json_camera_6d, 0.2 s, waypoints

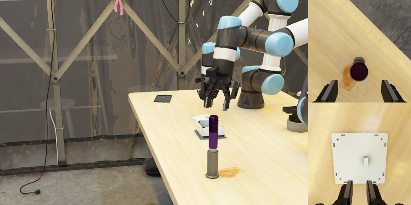R 271 1 2080, 1 96 27, 85 -15 51, 20. L 215 3 1428, -16 99 5, -82 -15 55, 61. Camera 656, -1 -96 -27
{"right": {"position": [0.271, 0.001, 2.080], "rotation": [-0.534, -0.225, 0.815, 0.845, -0.148, 0.513], "gripper": 0.020}, "left": {"position": [0.215, 0.003, 1.428], "rotation": [-0.552, -0.049, -0.832, -0.819, -0.154, 0.552], "gripper": 0.061}}

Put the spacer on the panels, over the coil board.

{"right": {"position": [0.271, 0.006, 2.087], "rotation": [-0.530, -0.224, 0.818, 0.848, -0.147, 0.509], "gripper": 0.020}, "left": {"position": [0.215, 0.003, 1.428], "rotation": [-0.554, -0.045, -0.831, -0.818, -0.156, 0.554], "gripper": 0.061}}
